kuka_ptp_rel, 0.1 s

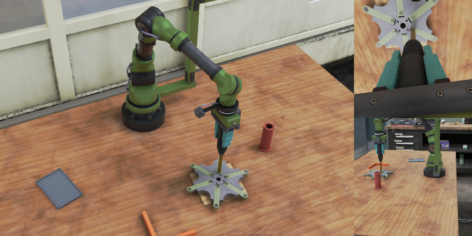R joints 17 19 40 98 -36 80 -86, 391 109 191, 1 0 -100, -100 0 -1, 36. Camera 1294 -541 1290, -65 35 -68, 45 89 3

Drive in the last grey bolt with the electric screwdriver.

GRIP(25.1)
